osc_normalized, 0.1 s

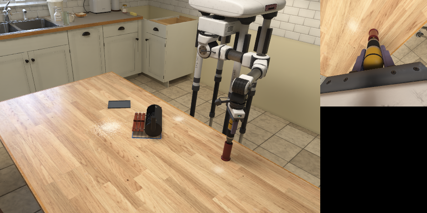R 597 468 181, 0 0 -100, -65 -76 0, 36. Base. Camera 1571 998 891, -60 -63 -50, -74 67 4

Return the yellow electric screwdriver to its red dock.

[0.002, -0.002, -0.014, 0.000, 0.000, 0.000, 1.00, 0.000, 0.000, 0.000]
